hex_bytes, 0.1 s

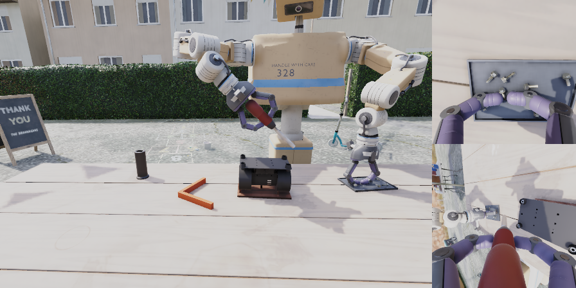R 155 134 676, 73 68 -6, -68 73 5, 23, tips 0 -21 130, 0 19 130. L 483 367 708, 0 100 0, 99 0 14, 5, tips 0 12 128, 0 -9 128. Base. Camera 366, -1 28 96, 100 2 0

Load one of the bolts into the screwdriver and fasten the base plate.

7FB7FE7FF800800800EF18008008008008008008037FF815800800800EE28007EF7FB8008257E8800800800
